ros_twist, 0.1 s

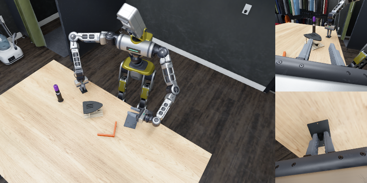R 324 -387 776, 0 0 -100, 81 -59 0, 16. L 485 133 938, -10 -99 0, -98 10 -14, 44. Base. Camera 1326 433 2222, -62 -19 -76, -35 94 5

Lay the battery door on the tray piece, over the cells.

right_twist: {linear: {x: 0.000, y: 0.000, z: 0.000}, angular: {x: 0.00, y: 0.00, z: 0.00}}
right_gripper: {position: 0.015}
left_twist: {linear: {x: 0.000, y: 0.000, z: 0.000}, angular: {x: 0.00, y: 0.00, z: 0.00}}
left_gripper: {position: 0.044}
cmd_vel: {linear: {x: 0.000, y: 0.000}, angular: {z: 0.00}}
